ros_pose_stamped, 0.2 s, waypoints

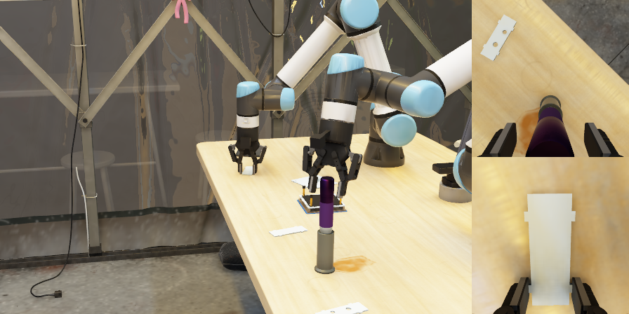R 581 -374 24, 0 -1 -100, -94 34 -1, 40. L 549 408 205, 19 19 -96, 71 -71 0, 62. Camera 979 1712 656, -16 -95 -27, -99 17 -1
right_pose: {position: {x: 0.5808, y: -0.3740, z: 0.0238}, orientation: {x: 0.572, y: -0.820, z: 0.005, w: 0.000}}
right_gripper: {position: 0.0396}
left_pose: {position: {x: 0.5486, y: 0.4081, z: 0.2047}, orientation: {x: -0.915, y: -0.379, z: -0.127, w: 0.052}}
left_gripper: {position: 0.0618}

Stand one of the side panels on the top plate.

right_pose: {position: {x: 0.5808, y: -0.3740, z: 0.0258}, orientation: {x: 0.572, y: -0.820, z: 0.002, w: 0.000}}
right_gripper: {position: 0.0318}
left_pose: {position: {x: 0.5486, y: 0.4081, z: 0.2067}, orientation: {x: -0.916, y: -0.377, z: -0.127, w: 0.054}}
